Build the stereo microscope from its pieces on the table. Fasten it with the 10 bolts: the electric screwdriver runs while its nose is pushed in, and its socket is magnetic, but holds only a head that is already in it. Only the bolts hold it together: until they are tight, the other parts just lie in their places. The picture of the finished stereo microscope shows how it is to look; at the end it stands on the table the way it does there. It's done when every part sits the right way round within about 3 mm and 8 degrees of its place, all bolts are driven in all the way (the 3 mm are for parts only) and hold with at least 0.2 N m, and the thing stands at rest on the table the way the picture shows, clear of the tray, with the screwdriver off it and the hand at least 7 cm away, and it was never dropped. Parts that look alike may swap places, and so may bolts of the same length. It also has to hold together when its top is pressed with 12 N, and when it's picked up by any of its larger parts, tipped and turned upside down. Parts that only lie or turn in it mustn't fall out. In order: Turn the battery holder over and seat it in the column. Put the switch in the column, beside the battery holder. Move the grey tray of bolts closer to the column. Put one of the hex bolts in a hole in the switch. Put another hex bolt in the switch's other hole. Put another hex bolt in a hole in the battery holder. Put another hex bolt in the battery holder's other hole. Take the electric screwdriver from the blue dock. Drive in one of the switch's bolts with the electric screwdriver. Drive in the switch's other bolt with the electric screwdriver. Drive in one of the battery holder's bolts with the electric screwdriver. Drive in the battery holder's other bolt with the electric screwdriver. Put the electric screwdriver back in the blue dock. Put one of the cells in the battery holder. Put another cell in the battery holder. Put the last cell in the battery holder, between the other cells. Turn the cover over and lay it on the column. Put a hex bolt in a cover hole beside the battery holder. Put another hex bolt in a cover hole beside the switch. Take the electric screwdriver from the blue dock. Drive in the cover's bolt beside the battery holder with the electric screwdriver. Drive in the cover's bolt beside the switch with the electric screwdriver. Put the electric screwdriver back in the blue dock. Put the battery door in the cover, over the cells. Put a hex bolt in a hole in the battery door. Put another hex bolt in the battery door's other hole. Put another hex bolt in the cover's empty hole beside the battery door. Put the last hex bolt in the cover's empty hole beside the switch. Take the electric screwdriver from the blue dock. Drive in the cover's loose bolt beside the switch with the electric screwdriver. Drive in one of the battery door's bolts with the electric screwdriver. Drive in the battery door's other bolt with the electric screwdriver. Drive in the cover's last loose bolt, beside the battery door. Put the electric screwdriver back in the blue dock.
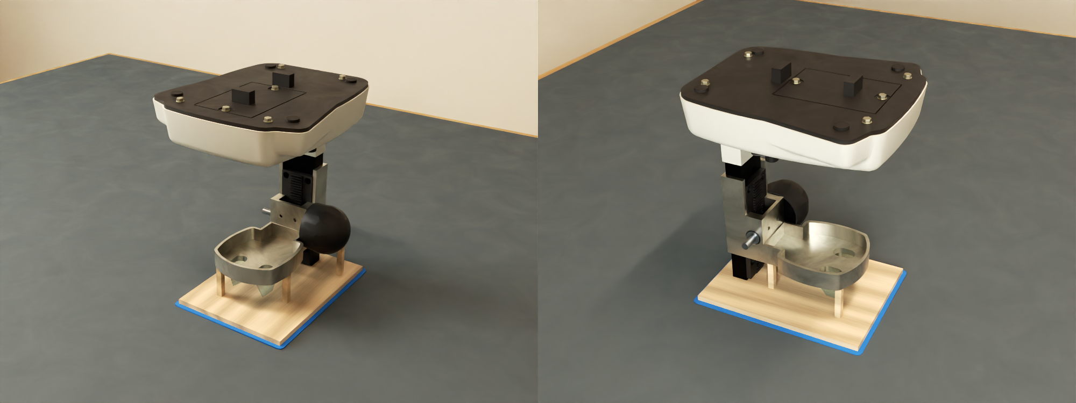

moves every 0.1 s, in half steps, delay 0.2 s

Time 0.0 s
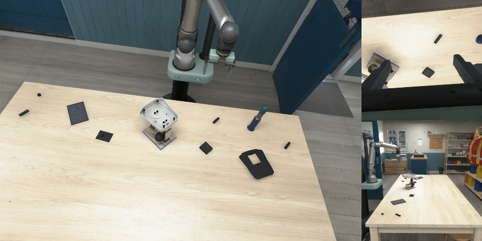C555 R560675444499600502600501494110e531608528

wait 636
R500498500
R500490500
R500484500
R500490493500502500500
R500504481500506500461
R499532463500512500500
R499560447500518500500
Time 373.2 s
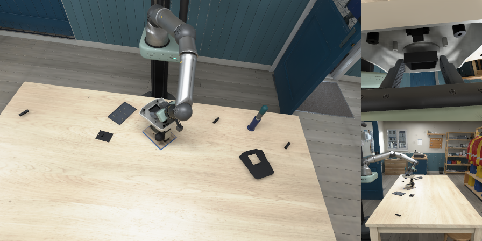C555 R489709406451571551430502429061e517637461

hold
hold
hold
hold
hold
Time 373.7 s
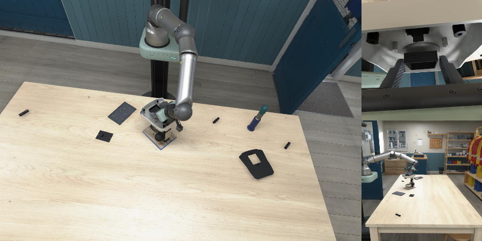C555 R489709406451571551430502429061e517637461

hold
hold
hold
hold
hold
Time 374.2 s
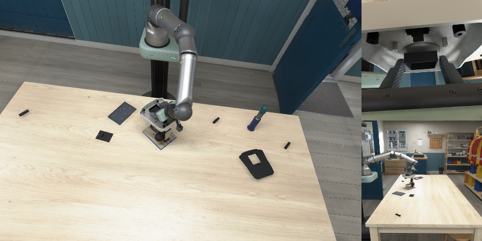C555 R489709406451571551430502429061e517637461

hold
hold
hold
hold
hold
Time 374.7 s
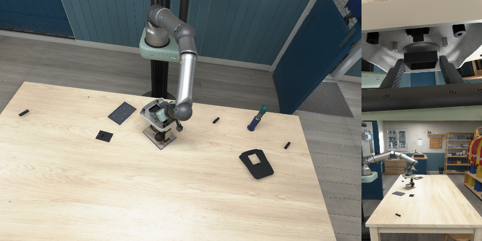C555 R489709406451571551430502429061e517637461

hold
hold
hold
hold
hold
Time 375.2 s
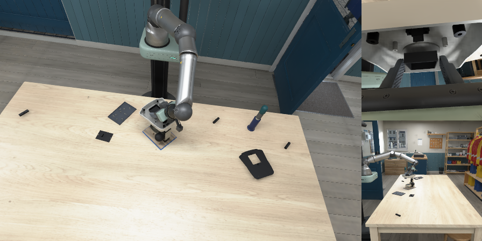C555 R489709406451571551430502429061e517637461

hold
hold
hold
hold
hold
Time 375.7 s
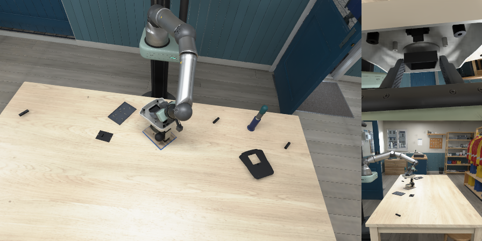C555 R489709406451571551430502429061e517637461

hold
hold
hold
hold
hold
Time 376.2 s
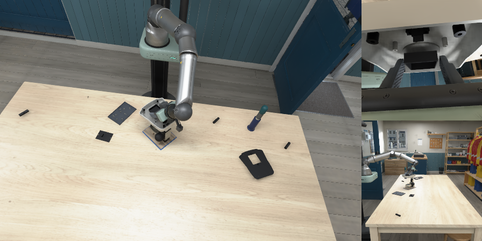C555 R489709406451571551430502429061e517637461

hold
hold
hold
hold
hold
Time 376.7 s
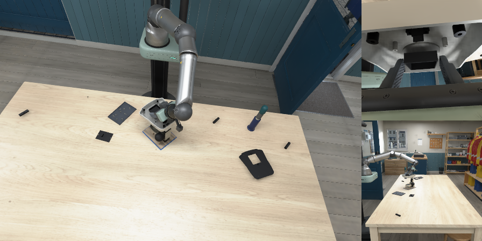C555 R489709406451571551430502429061e517637461

hold
hold
hold
hold
hold
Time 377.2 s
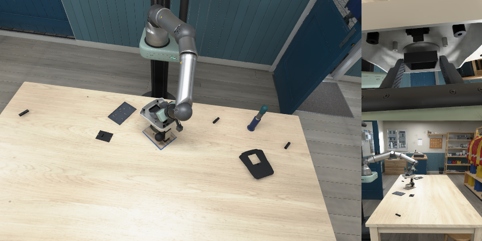C555 R489709406451571551430502429061e517637461

hold
hold
hold
hold
hold
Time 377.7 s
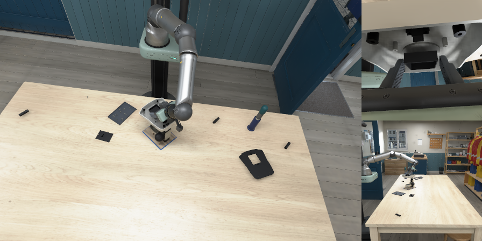C555 R489709406451571551430502429061e517637461

hold
hold
hold
hold
hold
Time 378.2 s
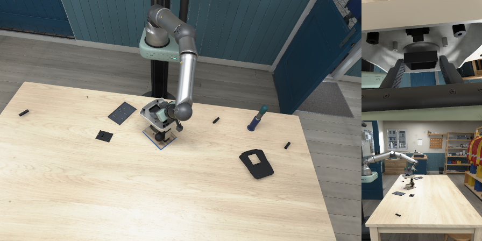C555 R489709406451571551430502429061e517637461

hold
hold
hold
hold
hold
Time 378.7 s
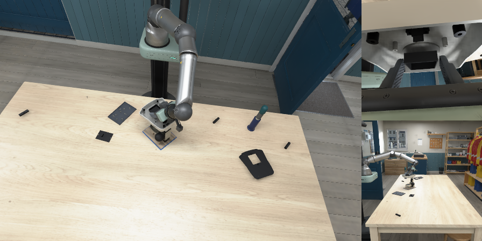C555 R489709406451571551430502429061e517637461

hold
hold
hold
hold
hold
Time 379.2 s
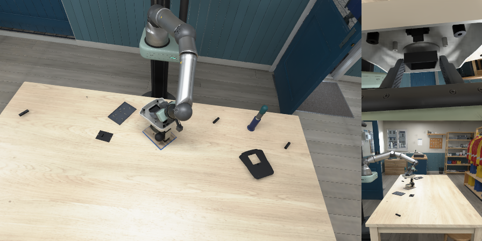C555 R489709406451571551430502429061e517637461

hold
hold
hold
hold
hold
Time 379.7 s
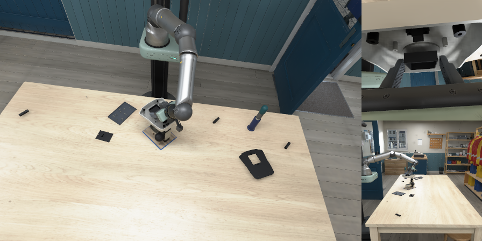C555 R489709406451571551430502429061e517637461

hold
hold
hold
hold
hold
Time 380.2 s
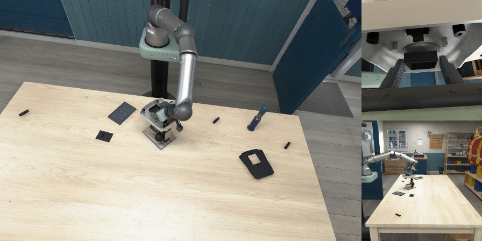C555 R489709406451571551430502429061e517637461

hold
hold
hold
hold
hold
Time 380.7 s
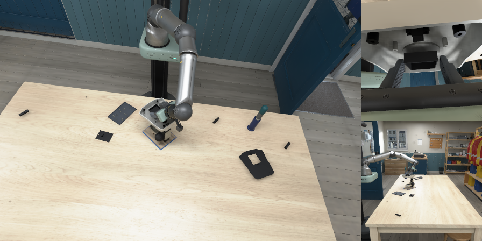C555 R489709406451571551430502429061e517637461

hold
hold
hold
hold
hold
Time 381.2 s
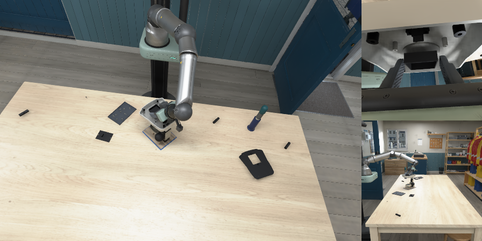C555 R489709406451571551430502429061e517637461

hold
hold
hold
hold
hold
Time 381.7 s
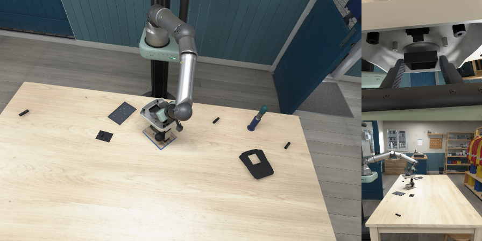C555 R489709406451571551430502429061e517637461

hold
hold
hold
hold
hold
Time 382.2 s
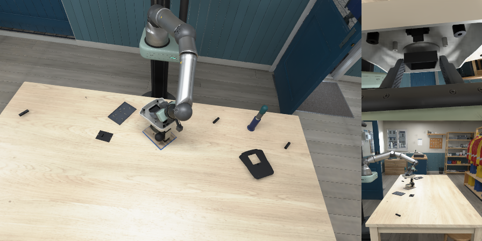C555 R489709406451571551430502429061e517637461

hold
hold
hold
hold
hold
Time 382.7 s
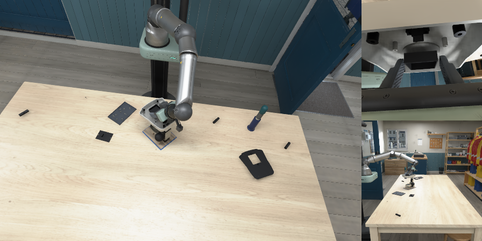C555 R489709406451571551430502429061e517637461

hold
hold
hold
hold
hold
